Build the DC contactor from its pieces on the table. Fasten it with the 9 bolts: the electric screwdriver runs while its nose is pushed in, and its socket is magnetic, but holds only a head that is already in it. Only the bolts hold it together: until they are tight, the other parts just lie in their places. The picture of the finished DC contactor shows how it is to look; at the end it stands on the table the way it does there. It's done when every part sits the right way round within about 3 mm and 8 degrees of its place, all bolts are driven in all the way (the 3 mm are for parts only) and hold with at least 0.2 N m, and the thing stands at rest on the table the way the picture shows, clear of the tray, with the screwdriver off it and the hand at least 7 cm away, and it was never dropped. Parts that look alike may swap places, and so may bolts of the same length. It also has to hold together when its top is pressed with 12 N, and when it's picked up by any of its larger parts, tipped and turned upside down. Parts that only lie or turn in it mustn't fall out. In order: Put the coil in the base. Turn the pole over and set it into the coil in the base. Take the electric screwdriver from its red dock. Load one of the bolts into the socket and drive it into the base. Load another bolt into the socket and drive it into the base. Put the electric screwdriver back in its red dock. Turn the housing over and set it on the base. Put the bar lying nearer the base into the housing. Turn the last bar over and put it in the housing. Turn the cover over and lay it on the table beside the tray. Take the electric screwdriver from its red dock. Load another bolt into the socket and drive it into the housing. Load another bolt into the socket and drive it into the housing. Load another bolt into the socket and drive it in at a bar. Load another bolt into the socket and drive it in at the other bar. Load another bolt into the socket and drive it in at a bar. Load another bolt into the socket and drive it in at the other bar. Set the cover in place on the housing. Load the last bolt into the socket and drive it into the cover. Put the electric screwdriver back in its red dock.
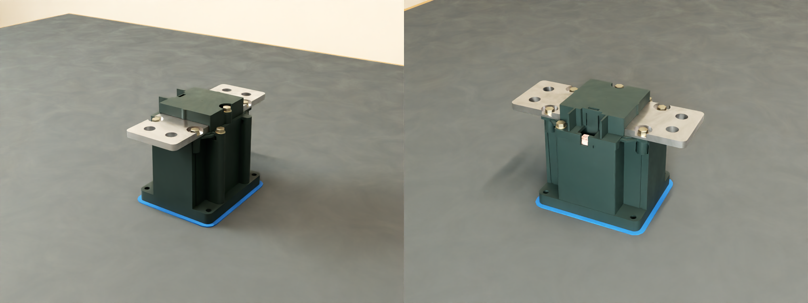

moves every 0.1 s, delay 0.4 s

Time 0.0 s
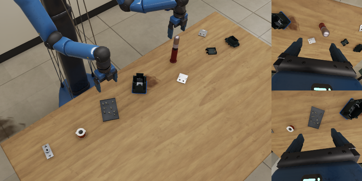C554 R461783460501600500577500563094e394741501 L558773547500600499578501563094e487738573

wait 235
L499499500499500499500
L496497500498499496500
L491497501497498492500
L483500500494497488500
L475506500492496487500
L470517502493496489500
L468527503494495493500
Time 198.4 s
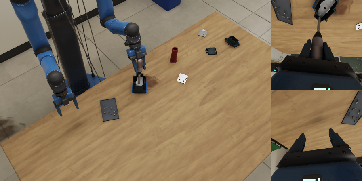C554 R409806436510598482587500549080e369773514 L505788491519589458591500541039e457772576

L534494538500487499500
L534494537500487499500
L533493537500486499500
L533493537500486499500
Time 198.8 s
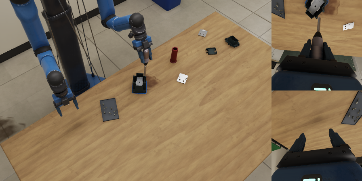C554 R410807435510598482587500549080e369773514 L516780502525588460585500553039e458772577

L533494537500486500500
L533494537500487500500
L533493537500487500500
L533493537501487500500
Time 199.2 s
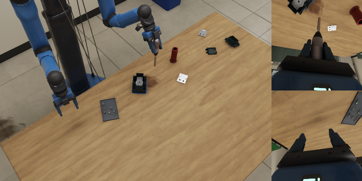C554 R409806436511598482587500549080e369773514 L531777518533588465572500569039e460772579

L533493536501488500500
L532494535501489500500
L529497533501489501500
L523503527501491501500
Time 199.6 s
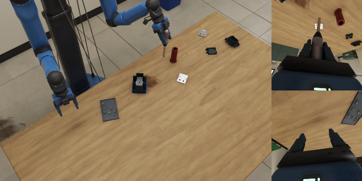C554 R410806436511598482587500549080e369773514 L546775535539588473556500583039e466771579

L516509518500495500500
L509512509500497500500
L503510503
L500506501
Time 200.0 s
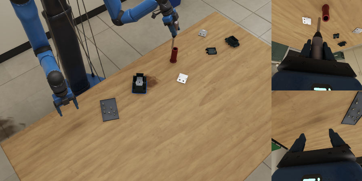C554 R410807436510598482587500549080e369773514 L560773550542589481541500591039e474769579

hold
hold
hold
hold
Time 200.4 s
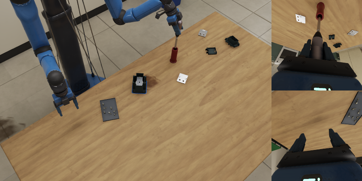C554 R410806436510598482587500549080e369773514 L565778556543589483536500593039e475769581

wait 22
L499499500
L499502500
L500507500
L500514501
L499521501
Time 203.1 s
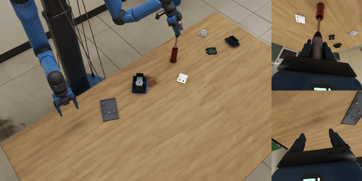C554 R410807436510598482587500549080e369773514 L565779556543589483536500593039e475769581

L498527502
L499530502
L499529501
L498524499
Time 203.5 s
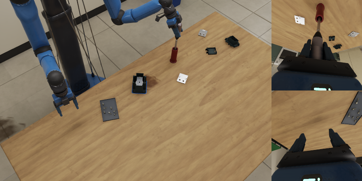C554 R410807436510598482587500549080e369773514 L566784556543589484536500593039e473770581

L498519499
L499514500
L499510501
L499507501
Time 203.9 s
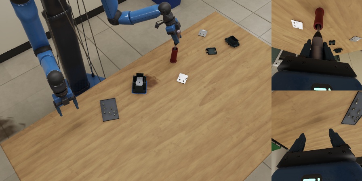C554 R410806436510598482587500549080e369773514 L565797556543589483536500593039e467771583

L499505500
L499504500
L500504500
L500504500
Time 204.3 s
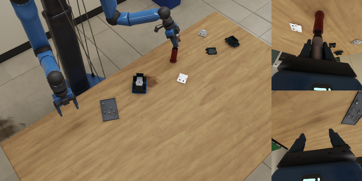C554 R410807436510598482587500549080e369773514 L565804556543589483536500593039e465772583

L499503500
L499503501
L499502501
L499501501
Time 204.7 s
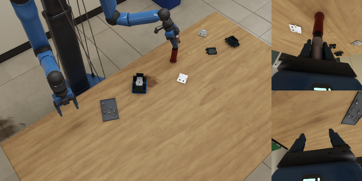C554 R410807436510598482587500549080e369773514 L565806556543589483536500593039e464772583

hold
hold
hold
hold
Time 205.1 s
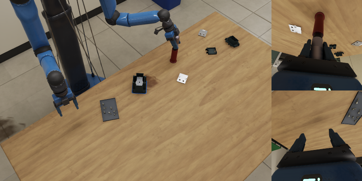C554 R409807435510598482587500549080e369773514 L565808556543589483536500593039e463772583

hold
hold
L499501501501500500523
hold
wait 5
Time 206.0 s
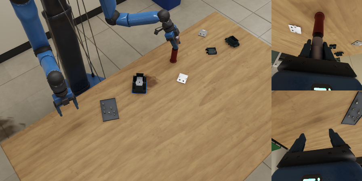C554 R410807436510598482587500549080e369773514 L565808556544588483536500593040e463772583

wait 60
L499498501
L498495501
L496491501
L492485502
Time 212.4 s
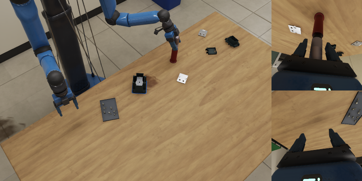C554 R409807436510598482587500549080e369773514 L565808556543589484536499593062e463772583

L489479504
L487475505
L488471505
L491468503499500498500
